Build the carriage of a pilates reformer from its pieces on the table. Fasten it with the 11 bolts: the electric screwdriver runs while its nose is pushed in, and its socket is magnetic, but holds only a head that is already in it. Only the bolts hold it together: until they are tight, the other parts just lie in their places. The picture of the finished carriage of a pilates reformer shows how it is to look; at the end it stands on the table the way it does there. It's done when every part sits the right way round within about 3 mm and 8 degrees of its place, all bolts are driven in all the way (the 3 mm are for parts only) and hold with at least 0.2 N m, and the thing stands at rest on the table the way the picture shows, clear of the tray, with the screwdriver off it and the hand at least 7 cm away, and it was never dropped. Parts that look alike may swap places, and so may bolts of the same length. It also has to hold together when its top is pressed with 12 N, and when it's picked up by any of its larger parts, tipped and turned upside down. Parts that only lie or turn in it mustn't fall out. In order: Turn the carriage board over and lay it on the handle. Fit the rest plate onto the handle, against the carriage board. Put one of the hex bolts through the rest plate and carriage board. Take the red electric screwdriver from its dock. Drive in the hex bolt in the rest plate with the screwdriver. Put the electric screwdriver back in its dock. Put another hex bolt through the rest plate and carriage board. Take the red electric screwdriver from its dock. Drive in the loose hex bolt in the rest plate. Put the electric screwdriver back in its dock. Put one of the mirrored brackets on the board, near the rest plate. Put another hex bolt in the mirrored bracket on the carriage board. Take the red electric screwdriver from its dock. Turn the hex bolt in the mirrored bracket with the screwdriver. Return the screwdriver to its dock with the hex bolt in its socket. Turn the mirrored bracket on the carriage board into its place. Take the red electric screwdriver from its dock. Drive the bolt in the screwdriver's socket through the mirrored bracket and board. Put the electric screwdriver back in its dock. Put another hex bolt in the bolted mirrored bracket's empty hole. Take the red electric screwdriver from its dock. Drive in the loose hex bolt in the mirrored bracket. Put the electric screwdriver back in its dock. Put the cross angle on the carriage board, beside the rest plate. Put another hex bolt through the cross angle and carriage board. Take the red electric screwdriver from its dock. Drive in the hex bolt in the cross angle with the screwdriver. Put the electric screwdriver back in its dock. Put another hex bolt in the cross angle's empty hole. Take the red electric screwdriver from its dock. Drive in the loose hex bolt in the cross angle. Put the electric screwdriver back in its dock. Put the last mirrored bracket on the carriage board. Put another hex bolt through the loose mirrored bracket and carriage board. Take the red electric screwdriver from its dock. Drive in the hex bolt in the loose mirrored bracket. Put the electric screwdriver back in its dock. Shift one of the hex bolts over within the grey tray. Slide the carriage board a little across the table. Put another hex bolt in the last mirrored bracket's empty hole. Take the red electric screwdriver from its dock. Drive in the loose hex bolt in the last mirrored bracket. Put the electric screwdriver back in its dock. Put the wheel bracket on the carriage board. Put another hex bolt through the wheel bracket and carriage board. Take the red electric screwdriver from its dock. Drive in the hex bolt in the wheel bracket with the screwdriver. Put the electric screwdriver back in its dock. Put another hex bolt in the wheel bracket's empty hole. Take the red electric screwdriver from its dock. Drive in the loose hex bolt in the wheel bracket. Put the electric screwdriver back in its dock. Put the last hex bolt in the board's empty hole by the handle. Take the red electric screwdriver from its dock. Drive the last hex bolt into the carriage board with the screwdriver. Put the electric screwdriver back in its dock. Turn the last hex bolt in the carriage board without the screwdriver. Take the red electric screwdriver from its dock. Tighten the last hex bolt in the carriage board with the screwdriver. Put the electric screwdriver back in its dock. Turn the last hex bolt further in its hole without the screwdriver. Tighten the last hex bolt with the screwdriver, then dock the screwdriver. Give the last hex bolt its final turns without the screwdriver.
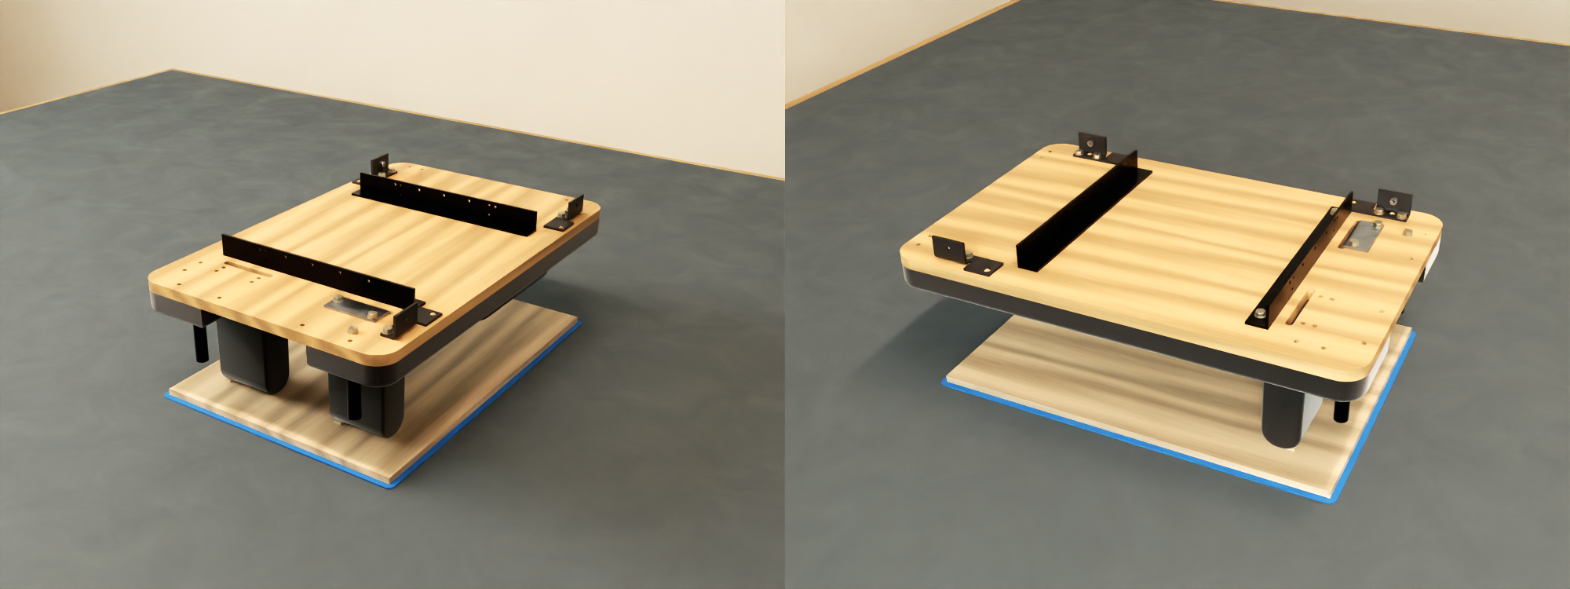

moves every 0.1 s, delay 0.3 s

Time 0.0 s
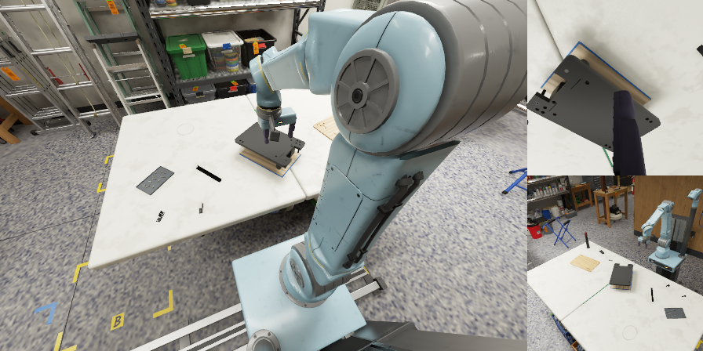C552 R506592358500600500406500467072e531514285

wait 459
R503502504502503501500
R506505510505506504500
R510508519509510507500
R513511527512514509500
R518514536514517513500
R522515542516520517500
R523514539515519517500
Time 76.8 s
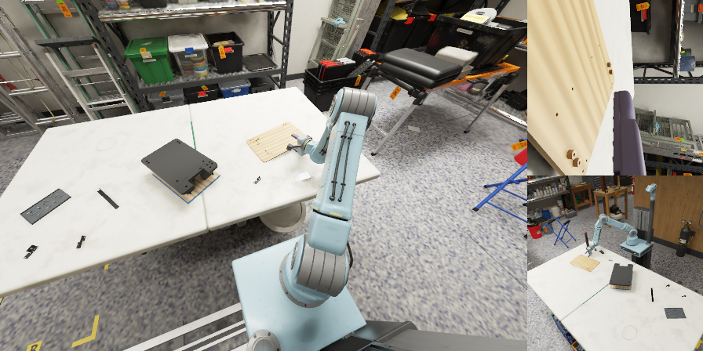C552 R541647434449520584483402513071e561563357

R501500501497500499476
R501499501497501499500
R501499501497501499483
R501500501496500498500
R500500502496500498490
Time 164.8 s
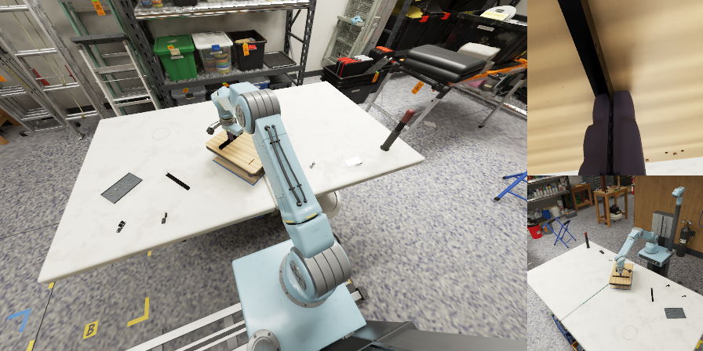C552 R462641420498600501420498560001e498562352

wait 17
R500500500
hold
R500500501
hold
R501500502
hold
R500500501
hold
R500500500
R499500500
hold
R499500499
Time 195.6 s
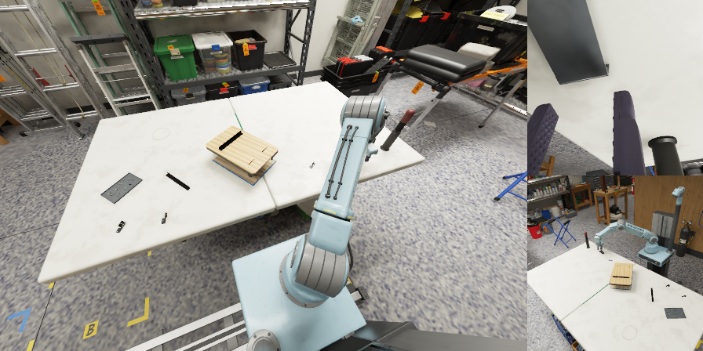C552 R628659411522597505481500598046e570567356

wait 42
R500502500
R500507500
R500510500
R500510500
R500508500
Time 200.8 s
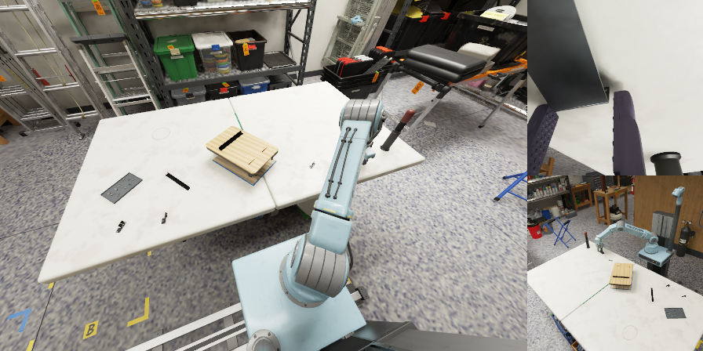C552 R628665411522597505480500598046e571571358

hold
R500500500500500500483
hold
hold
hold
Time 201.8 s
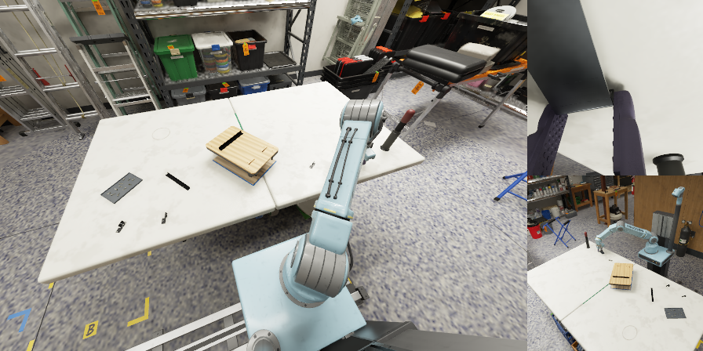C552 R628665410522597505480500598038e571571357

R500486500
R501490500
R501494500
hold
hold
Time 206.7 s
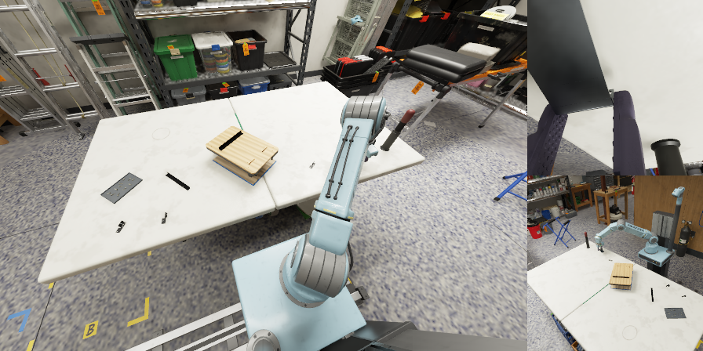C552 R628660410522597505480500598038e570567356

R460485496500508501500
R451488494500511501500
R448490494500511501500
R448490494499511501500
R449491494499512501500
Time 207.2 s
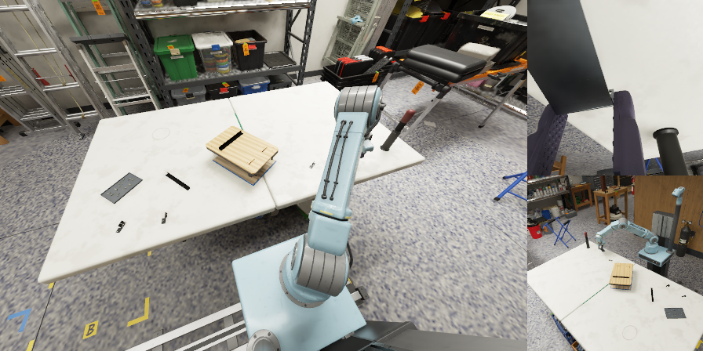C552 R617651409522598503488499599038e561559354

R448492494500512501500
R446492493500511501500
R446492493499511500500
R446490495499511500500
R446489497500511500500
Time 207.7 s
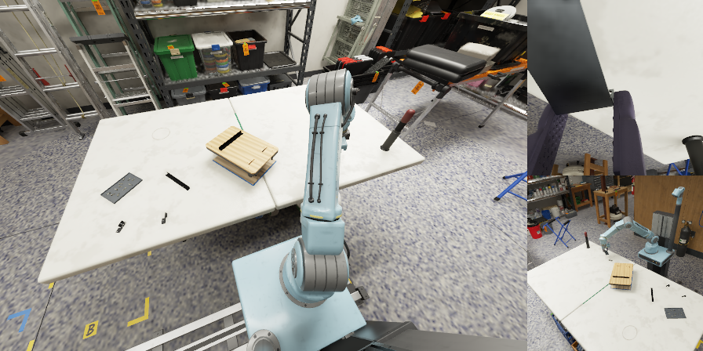C552 R589646406520598499511499599038e539550352

R447489495500512500500e469492487
R447490493499512500500
R447491492499511500500
R447492492500511500500
R448491493500511500500
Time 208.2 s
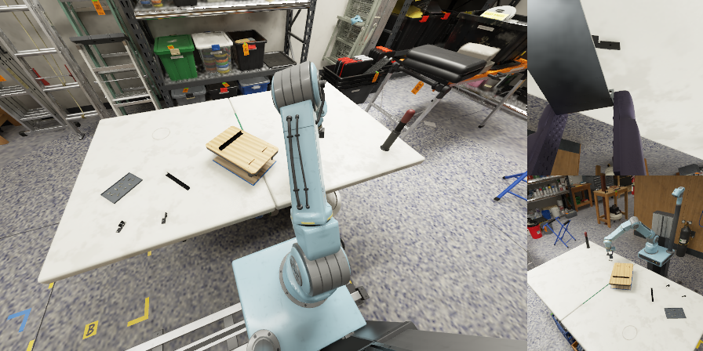C552 R559641403520598494532499595038e519545346

R447490494499511500500
R452490494499511500500
R460492493500509500500
R470500494500506500500
R480508497500504500500
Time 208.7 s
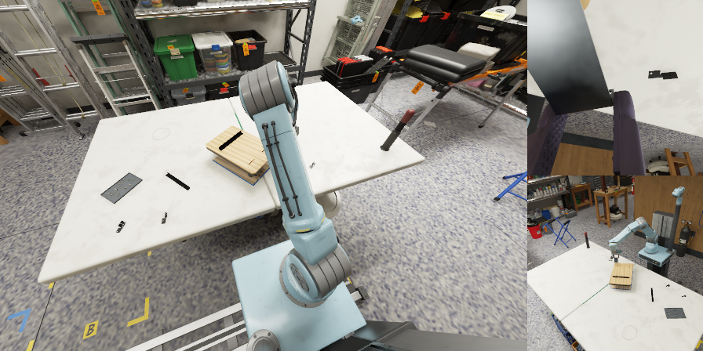C552 R530636399518598489551500586038e502543338

R491511499
R498509499
R501506499
R500504499
R500502499
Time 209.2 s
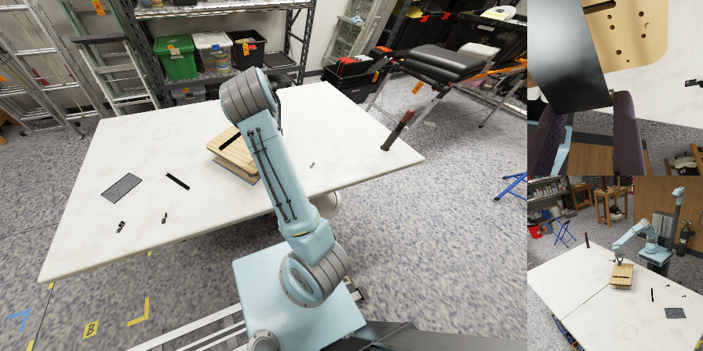C552 R516637397517598487561500580038e495545335

hold
hold
hold
hold
hold
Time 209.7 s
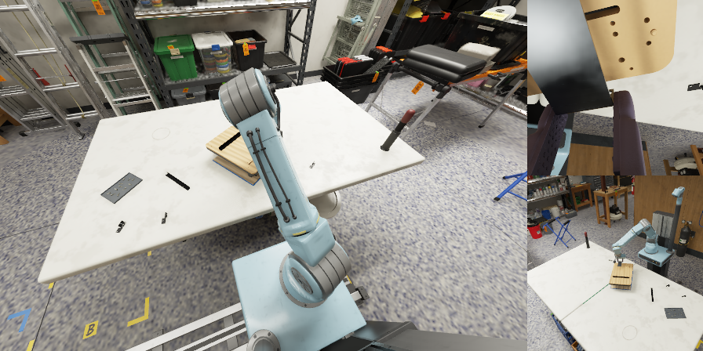C552 R516639397517598487560500580038e494546335

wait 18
R500501500
R499503499
R499504499
R500504500
R500503500
R500502500
R500501500
R500502500
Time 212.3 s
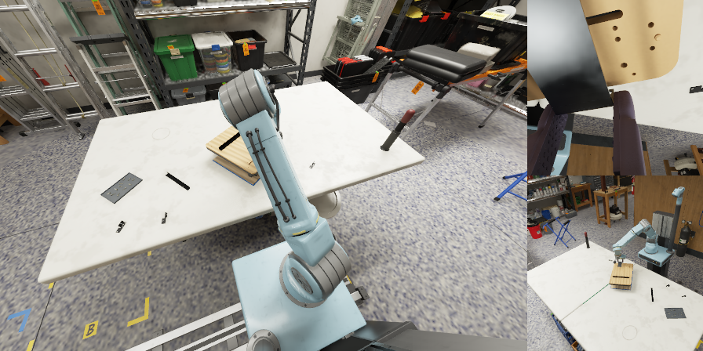C552 R515640397517598487560500580038e494546336

hold
R499501500
hold
R499501500
R500502500
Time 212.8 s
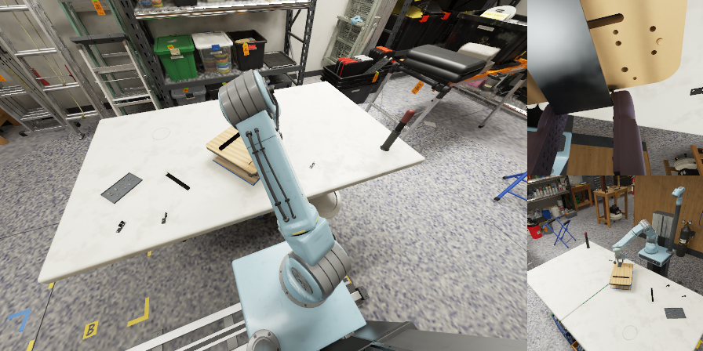C552 R515641396517598487560500580038e494547336

R500502500
R500500500
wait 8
R500500500500500500514
R500500500500500500506
hold
hold
hold
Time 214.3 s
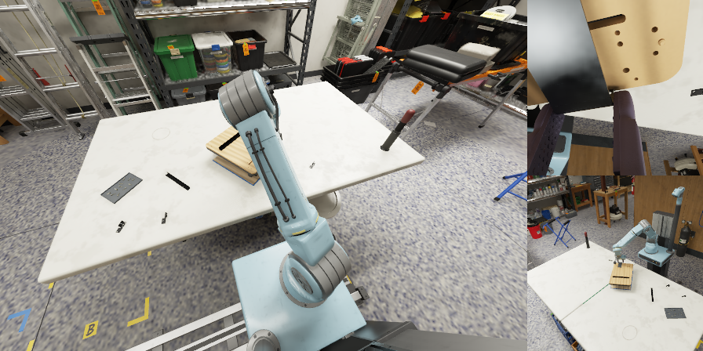C552 R515642396517598487560500580048e493547336

hold
R501500501
R501499501
R501496501
R500489501
R500485501
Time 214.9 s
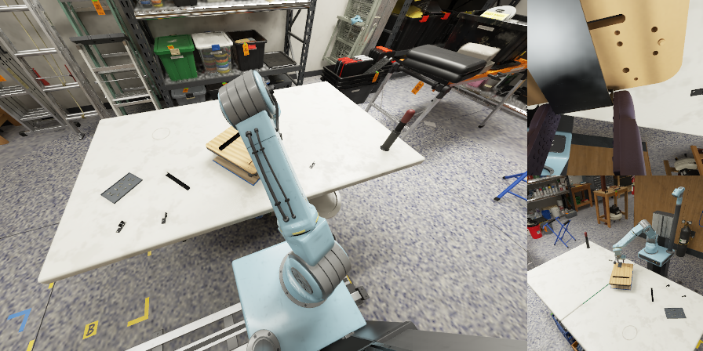C552 R515641397517598487560500580044e494547336

R500484500
R501487500
R500492500
hold
hold
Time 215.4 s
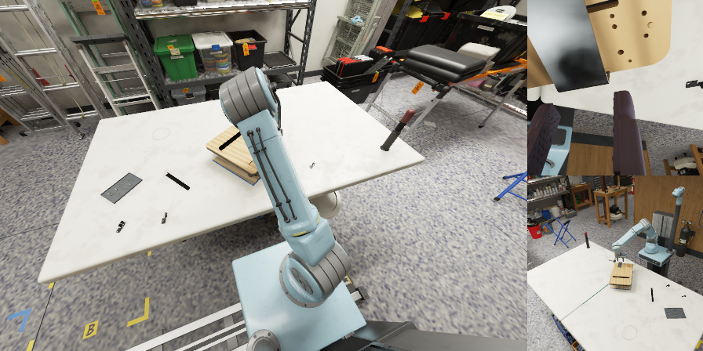C552 R515636397517598487560500580044e495544334

hold
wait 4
R502499499
R506496496
R510493493501501501504
R512493491504501505500
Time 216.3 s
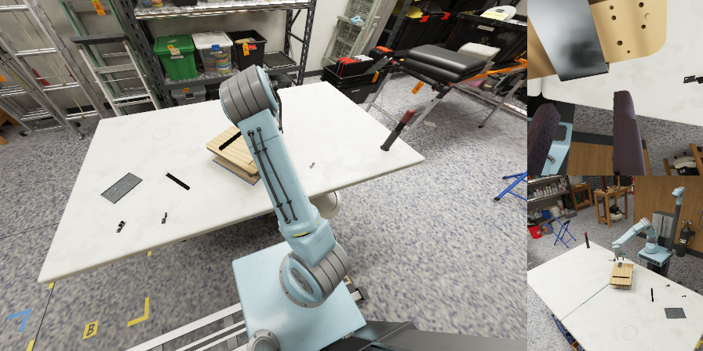C552 R516634397517598487560500580044e495544334

R511496492508500511500
R507502495513500518500
R502506499516500522500
R500507500517500522500
R500506500516500521500
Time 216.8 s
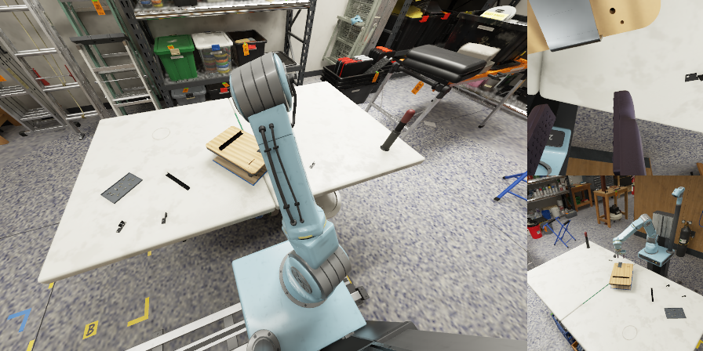C552 R521631393505600496561500580048e501537329

R500505500515499521500
R500504501514499520500
R500504501514500519500
R500504501514500518500
R501504500514500518500
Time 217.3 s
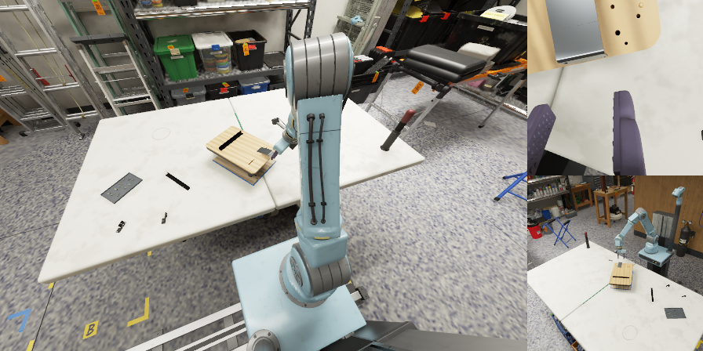C552 R521635393466591525560500580048e523529326

R502504500514500519500
R502503500515499521500
R501502499517499524500
R502502498518500524500
R502502499516500521500
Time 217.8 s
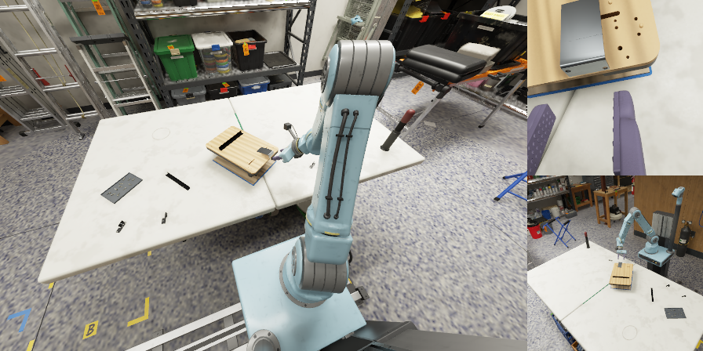C552 R522637393440565546561500580048e541531331

R498503503512500515500
R492505507507500510500
R489505507503500505500
R492503505
R495501504
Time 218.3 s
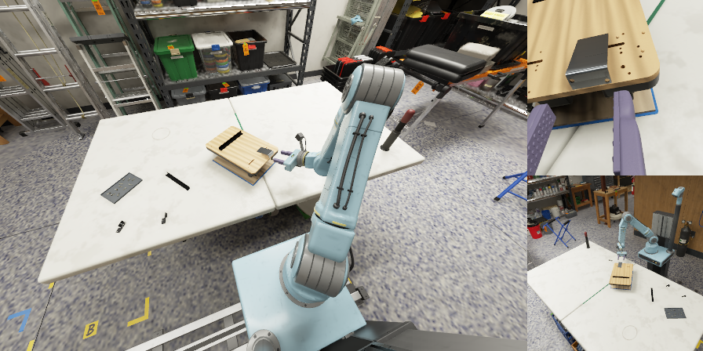C552 R522638393423526559561500580048e559545343

R497501503
hold
hold
R500500500
hold
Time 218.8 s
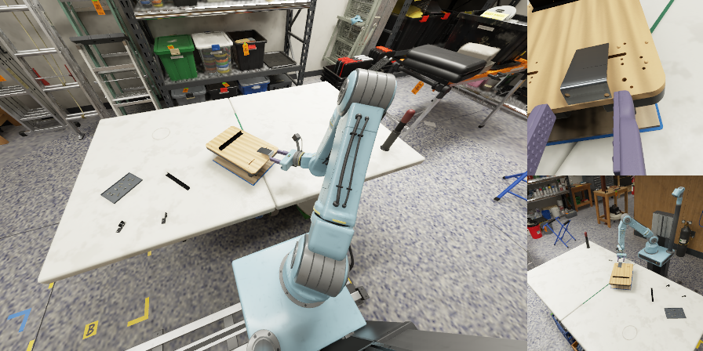C552 R518640396423523559561500580048e559549346

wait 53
R497501502
R493502503
R492502504
R493501505
R494501504
R496501501
R497501499
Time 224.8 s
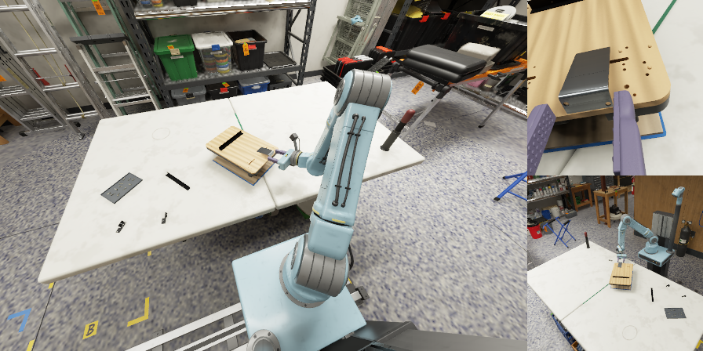C552 R516640397423523559561500580048e558549347

R498501498
hold
hold
R499500500500500500481
hold
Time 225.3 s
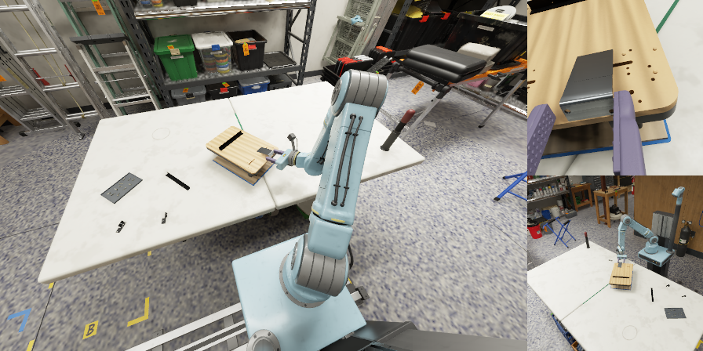C552 R514641397423523559561500580048e557550348

R500500500
hold
hold
hold
hold
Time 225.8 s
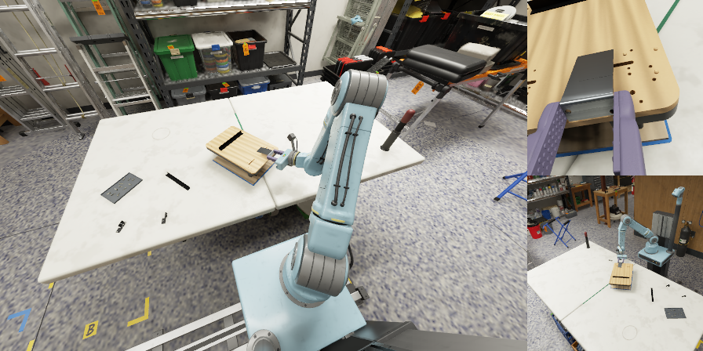C552 R514641397423523559561500580038e556550348

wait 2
R500496500
R500490500
R500488499
R501490499
R501494500
hold
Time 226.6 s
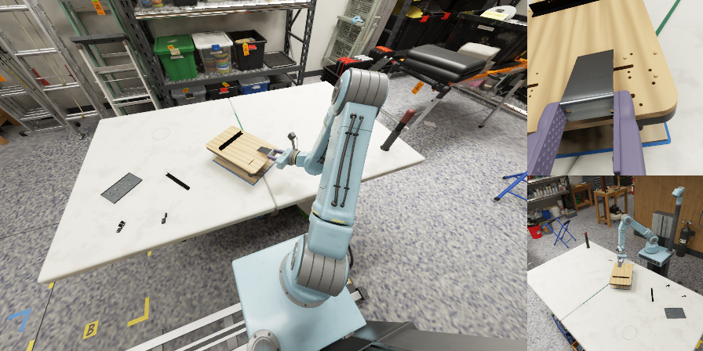C552 R514639397423523559561500580038e556548347

hold
hold
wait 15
R500497500
R500491499
R499486499498500498500
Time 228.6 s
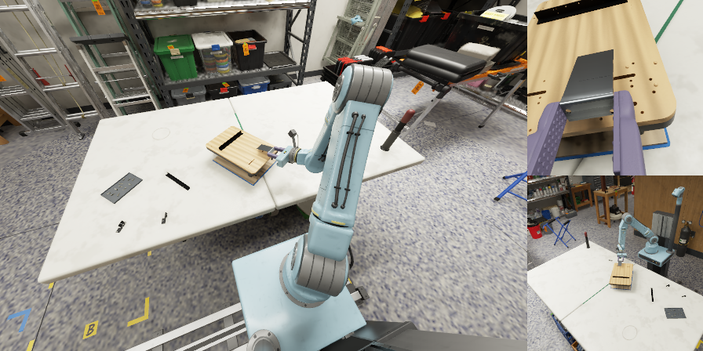C552 R514636397423523559561500580038e555546345

R498482502495500493500
R497483505491500487500
R496487507487499483500
R496491508484499481500
R496494507484500480500
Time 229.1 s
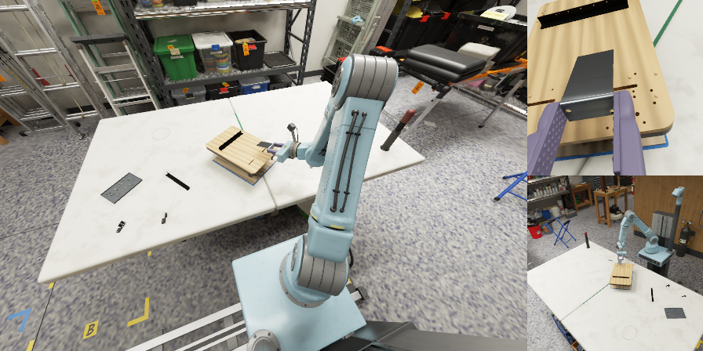C552 R514629398424532557560500580038e551539339

R497494506485500480500e470489484
R497495506486500482500e465494490
R497494506486500482500e461498493
R497494505486500482500
R497493505486500482500
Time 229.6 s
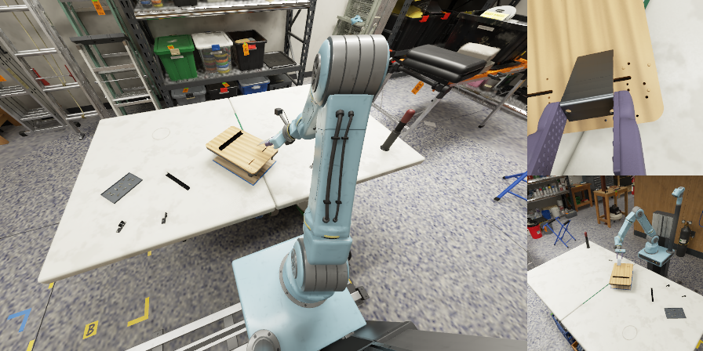C552 R512625402442570542559501580038e536529327

R497493506485500482500
R496493505484500481500
R497493505484500480500
R498493505485500481500
R499499505488500485500
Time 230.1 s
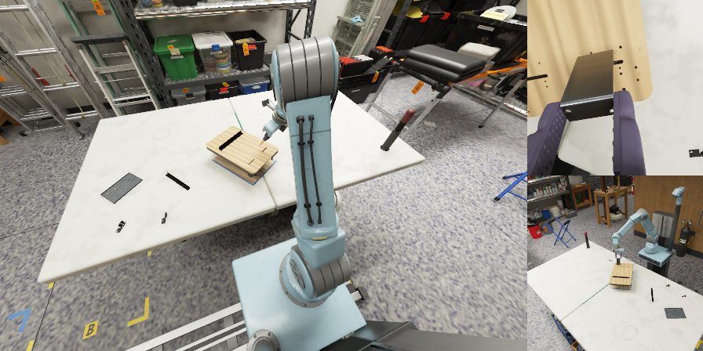C552 R510621405470593519559503580038e518530326

R498509502492500490500
R498513500495500494500
R499510499
R500507500
R500505500
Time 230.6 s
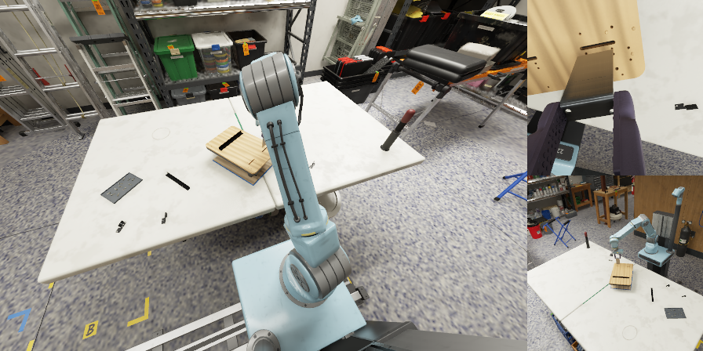C552 R509621407497600498560503580038e505538332

hold
R500500500
hold
hold
hold
hold
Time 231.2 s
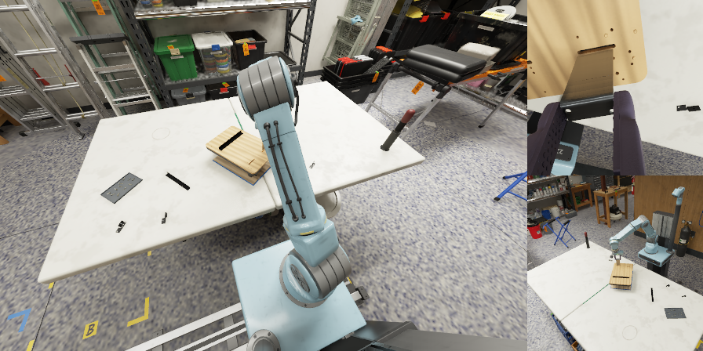C552 R509624407498600497560504580038e503540334

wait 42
R500501500
R500502500
R501503500
R501503500
R500503500
R499504499
R499503499
R500502500
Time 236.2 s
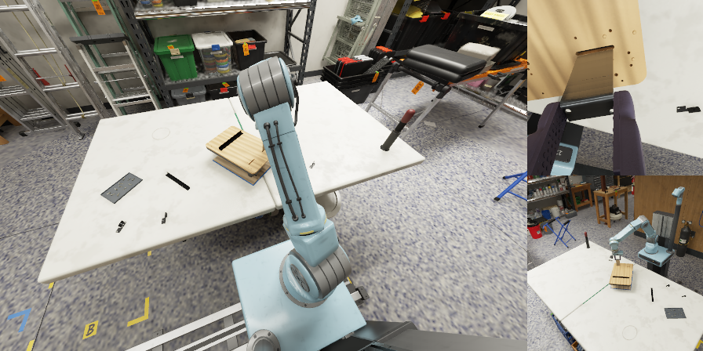C552 R509625407498600497560504580038e503540335

R500502500
R500502500
R499502499
hold
R500501500
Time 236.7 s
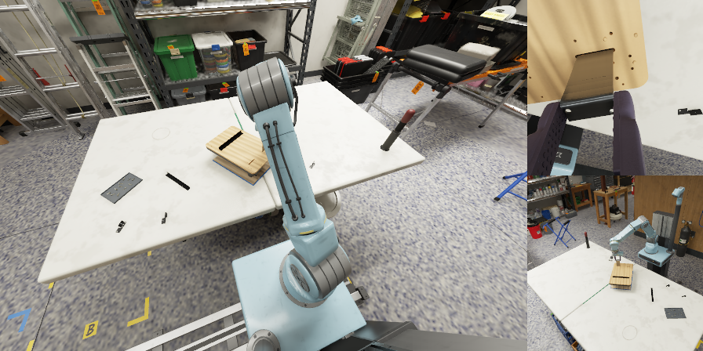C552 R509626407498600497560504580038e503541335

R500501500
R500501500
R500501499
R500501499
R500501500
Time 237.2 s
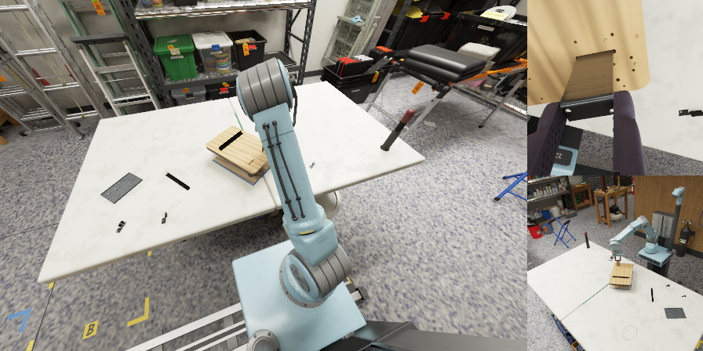C552 R508627407498600497560504580038e503541335

R500501500
hold
R500500500
hold
hold
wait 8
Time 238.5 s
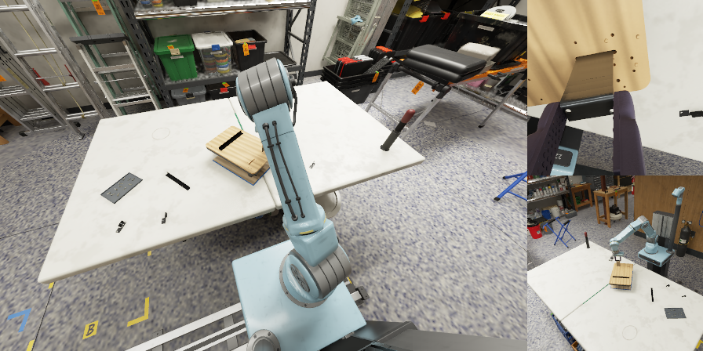C552 R508628407498600497560504580038e503541335

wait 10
R499501500501501499500
R499501501
R499502501
hold
R500501500
hold
R501501500
hold
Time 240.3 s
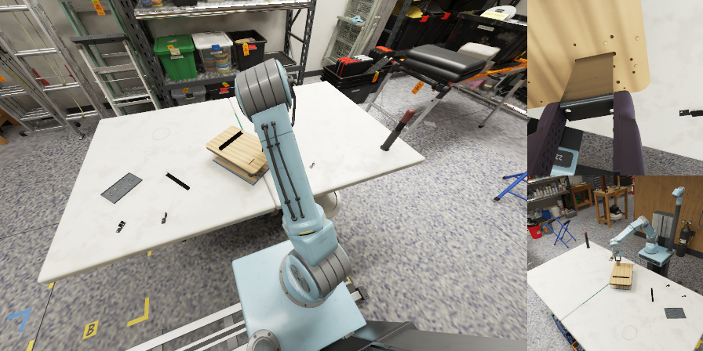C552 R508628407498600498561503580038e502541335

R501500499
R501500499
R501501499
hold
hold
R500502500
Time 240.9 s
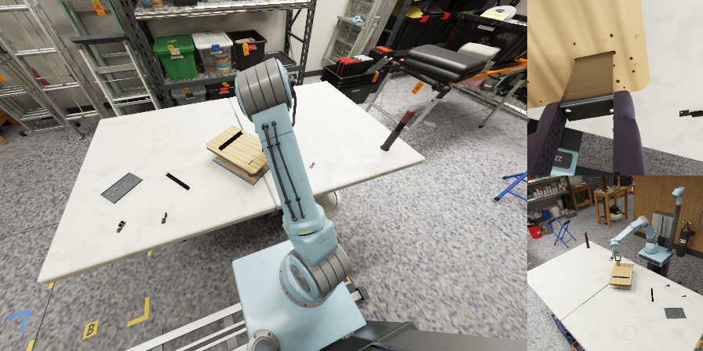C552 R508628407498600499561502580038e502541335

R499502501
R499501501
hold
R500500501
R501501502
R501501501501500500500
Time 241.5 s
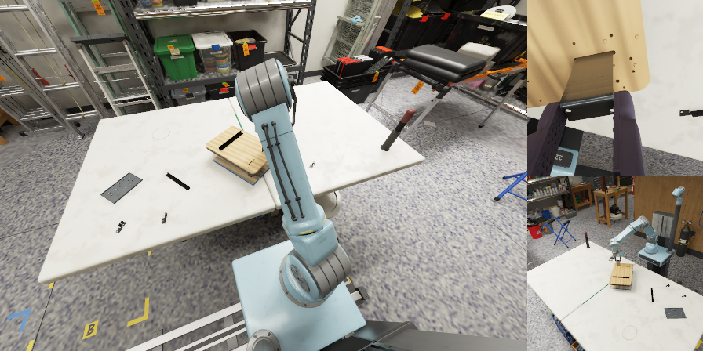C552 R508628407498600498561503580038e502541335

R500501500502500499500
R499500499503500498500
R499500499503500498500
hold
R500501500
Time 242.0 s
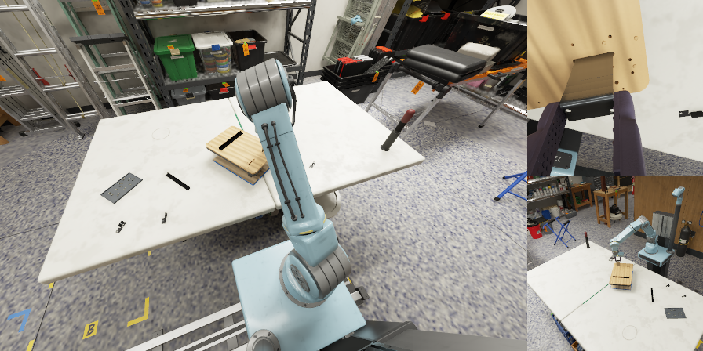C552 R509628407499600499560502580038e502541335

hold
R500501500
hold
hold
hold
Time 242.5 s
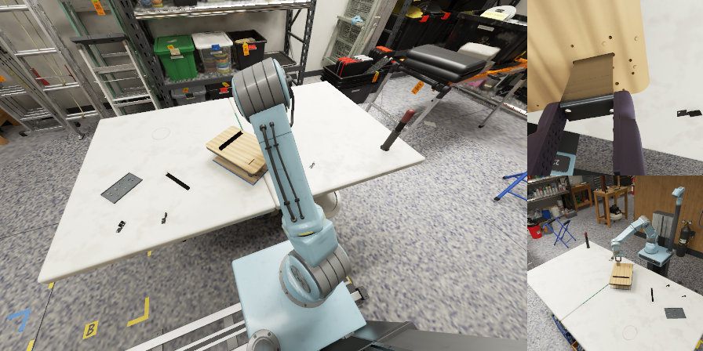C552 R508629406500600501560499580038e501541334

hold
Re490504499
hold
R499501500
hold
R500500500
hold
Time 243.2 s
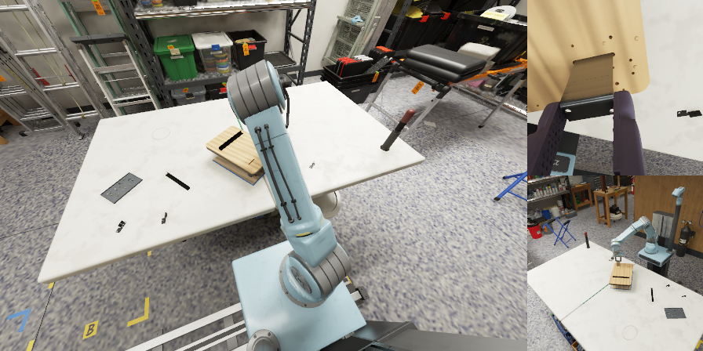C552 R508629406501600501560499580038e499542333

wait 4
R500501500
R500504500
R500506500
R500506500
R500505500
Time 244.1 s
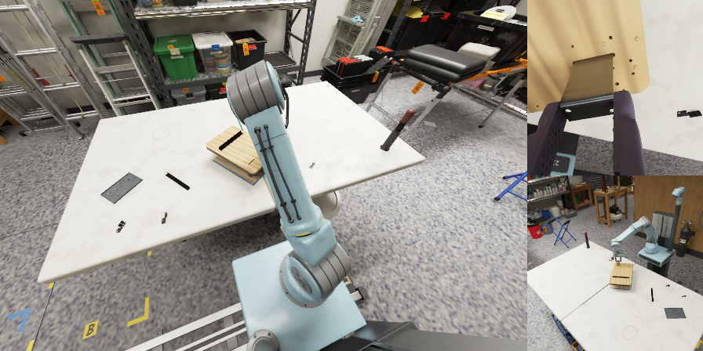C552 R508629406501600501560498580038e498542333

R500505500
R500506500
R500506500
R500506499
R500505499
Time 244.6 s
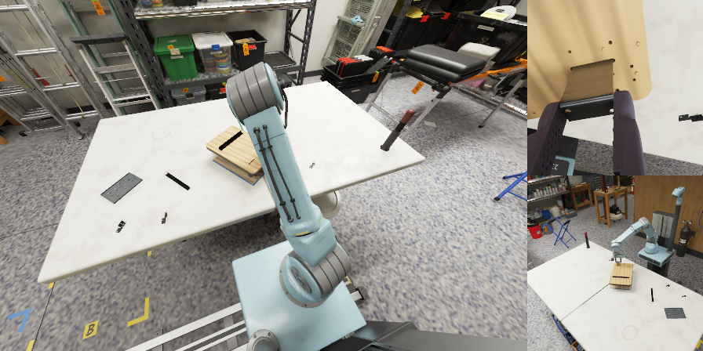C552 R508632407501600501560499580038e498543335

R500506499
R500508500
R500508500
R501507500
R501505500
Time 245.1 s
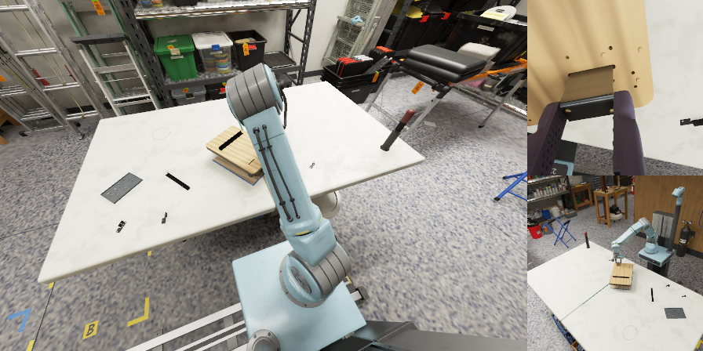C552 R508635406500600502560498580038e498544335

R500505500
R500506500
R500506500
R500506500
R500506500
